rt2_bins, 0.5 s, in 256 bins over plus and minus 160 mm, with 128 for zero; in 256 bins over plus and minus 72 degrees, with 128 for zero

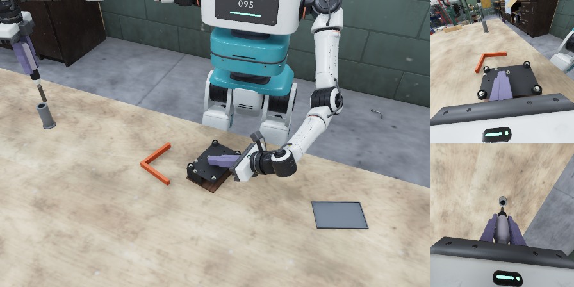R 418 -660 257, 0 1 -100, -99 -15 0, 29. L 483 -8 67, -24 -86 -45, -96 27 -1, 0. Base. Camera 1271 244 918, -70 -22 -68, -29 96 -1

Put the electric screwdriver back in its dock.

0 129 116 122 128 128 128 254 128 128 142 129 128 128 175 128 128 128
